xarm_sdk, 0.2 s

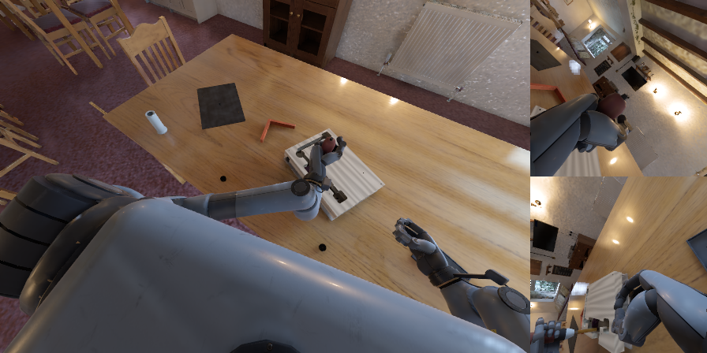R 360 -286 121, 35 94 1, 77 -29 -56, 0, tips 18 39 107, 24 50 109, 6 43 72, -13 41 64. L 505 -75 214, 73 -69 3, -69 -73 -3, 0, tips 38 -60 104, 24 -37 70, 6 -36 69, -12 -33 63. Base. Head 21 62. Camera 110 23 648, 44 17 -88, 36 -93 0
right.set_servo_cartesian([359.9, -286.0, 121.0, -89.1, -55.7, -21.4])
right.set_gripper_position(0)
right.move_thumb(17.6, 39.2, 107.4)
right.move_index(24.2, 50.0, 108.7)
right.move_middle(5.6, 43.5, 72.4)
right.move_ring(-13.2, 40.6, 64.2)
left.set_servo_cartesian([505.5, -75.3, 214.3, -38.6, -87.5, 175.3])
left.set_gripper_position(0)
left.move_thumb(38.2, -59.5, 104.2)
left.move_index(24.1, -36.9, 69.6)
left.move_middle(5.6, -35.9, 69.0)
left.move_ring(-12.5, -32.6, 63.3)
base.move(0.0, 0.0, 0.0)
head.move(21.0, 62.2)

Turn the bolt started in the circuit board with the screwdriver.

right.set_servo_cartesian([360.0, -286.0, 120.9, -89.1, -55.6, -21.4])
right.move_thumb(17.8, 39.6, 107.2)
right.move_index(24.2, 49.6, 108.4)
right.move_middle(5.6, 43.5, 71.8)
right.move_ring(-13.2, 40.6, 64.3)
left.set_servo_cartesian([505.4, -75.3, 213.3, -35.0, -87.6, 171.6])
left.move_thumb(37.4, -62.2, 102.7)
left.move_index(23.1, -43.9, 56.7)
left.move_middle(7.6, -46.8, 60.8)
left.move_ring(-11.5, -43.4, 52.0)
base.move(0.0, 0.1, 0.0)
